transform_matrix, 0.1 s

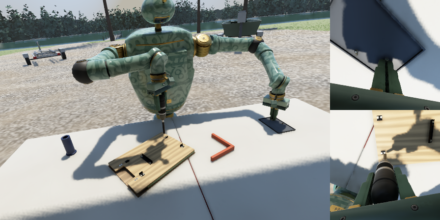R 387 -55 195, 1 0 -100, 67 -75 1, 35. L 359 553 16, -5 7 -100, -85 -52 0, 2. Base. Camera 1126 -124 534, -89 10 -44, 15 98 -9
right matrix: 0.746 0.665 0.010 0.387 0.666 -0.746 -0.004 -0.055 0.005 0.010 -1.000 0.195; gripper: 0.035
left matrix: 0.522 -0.852 -0.047 0.359 -0.848 -0.524 0.075 0.553 -0.088 0.001 -0.996 0.016; gripper: 0.002
base: 0.000 0.000 0.000

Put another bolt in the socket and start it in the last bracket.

right matrix: 0.746 0.665 0.011 0.387 0.665 -0.746 -0.003 -0.055 0.006 0.010 -1.000 0.196; gripper: 0.000
left matrix: 0.522 -0.852 -0.045 0.360 -0.848 -0.524 0.075 0.553 -0.088 -0.001 -0.996 0.017; gripper: 0.000
